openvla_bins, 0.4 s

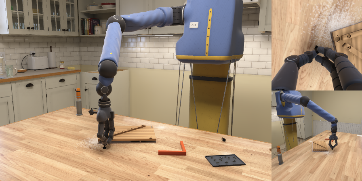R -151 250 1232, 1 98 19, 35 -18 92, 0, tips 0 -10 175, 15 10 178, -15 4 176. Base. Camera 523, 0 -98 -19

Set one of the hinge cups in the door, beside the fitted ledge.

129 115 127 128 128 128 0 128 128 128 128 128 128 128 128 128 128 128 128
